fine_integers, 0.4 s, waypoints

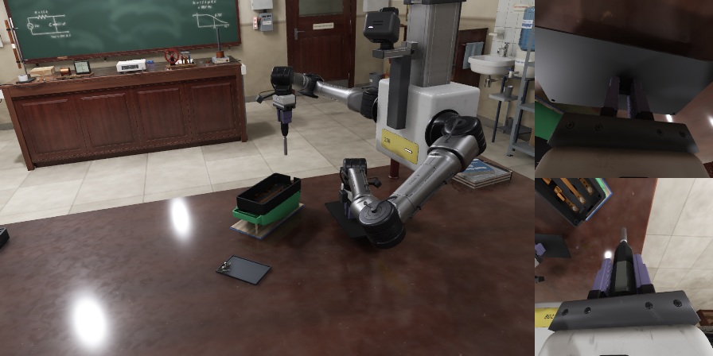R 369 -371 324, 0 -1 -100, 14 -99 1, 29. L 270 12 61, 0 -4 -100, 9 100 -4, 17. Base. Camera 920 1125 779, -27 -87 -41, -95 32 -6
36905,-37110,32389,31258,2188,-9,2913,26998,1185,6109,1340,31340,-591,1717,0,0,0

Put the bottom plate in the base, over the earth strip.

36934,-37121,32479,31256,2188,-3,34,27003,1214,10681,1343,31329,-609,0,0,-2,-1
